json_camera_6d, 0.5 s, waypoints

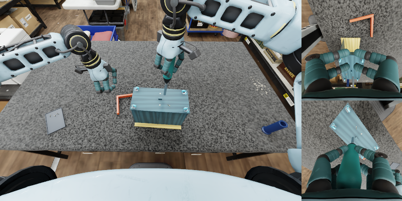R 63 -113 442, 2 50 86, -71 61 -34, 12, tips 19 -15 129, 19 14 128, -19 6 128, -19 -7 128. L -171 -59 531, 21 53 82, 7 -85 53, 8, tips 19 12 109, 19 -12 109, -19 -12 109, -19 12 109. Base. Head 0 58. Camera 1441, 0 -53 -85
{"right": {"position": [0.063, -0.113, 0.442], "rotation": [0.699, 0.612, -0.369, -0.715, 0.611, -0.340], "gripper": 0.012, "thumb": [0.019, -0.015, 0.129], "index": [0.019, 0.014, 0.128], "middle": [-0.019, 0.006, 0.128], "ring": [-0.019, -0.007, 0.128]}, "left": {"position": [-0.171, -0.059, 0.531], "rotation": [-0.976, 0.055, 0.211, 0.066, -0.847, 0.528], "gripper": 0.008, "thumb": [0.019, 0.012, 0.109], "index": [0.019, -0.012, 0.109], "middle": [-0.019, -0.012, 0.109], "ring": [-0.019, 0.012, 0.109]}, "base": [0.000, 0.000, 0.000], "head": [0.001, 1.013]}

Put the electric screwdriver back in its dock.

{"right": {"position": [0.091, -0.125, 0.432], "rotation": [0.702, 0.623, -0.345, -0.712, 0.623, -0.324], "gripper": 0.000, "thumb": [0.017, 0.012, 0.113], "index": [0.025, -0.023, 0.101], "middle": [-0.011, -0.014, 0.115], "ring": [-0.011, 0.013, 0.115]}, "left": {"position": [-0.170, -0.059, 0.530], "rotation": [-0.976, 0.055, 0.211, 0.066, -0.847, 0.527], "gripper": 0.008, "thumb": [0.019, 0.012, 0.109], "index": [0.019, -0.012, 0.109], "middle": [-0.019, -0.012, 0.109], "ring": [-0.019, 0.011, 0.109]}, "base": [0.000, 0.000, 0.000], "head": [0.000, 1.013]}
